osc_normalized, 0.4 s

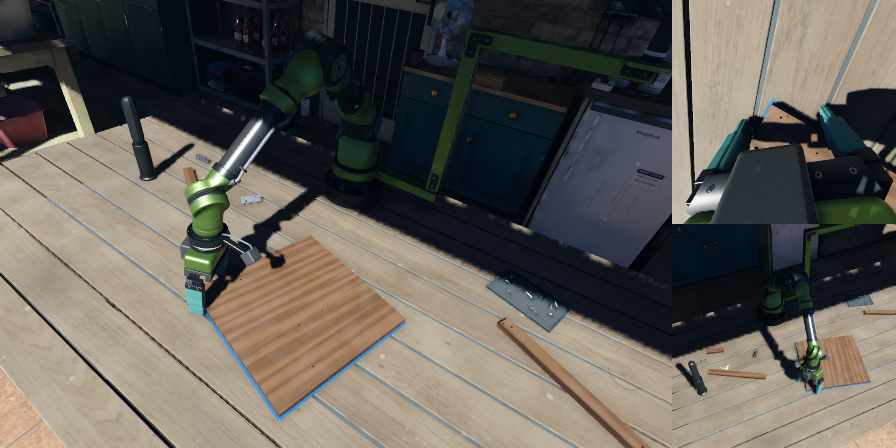R 503 -23 16, 8 -9 -99, -90 -44 -3, 94. Camera 792 431 593, -67 -40 -62, -57 82 8

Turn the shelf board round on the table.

[-0.192, -0.057, 0.001, 0.002, -0.002, -0.289, -1.00]
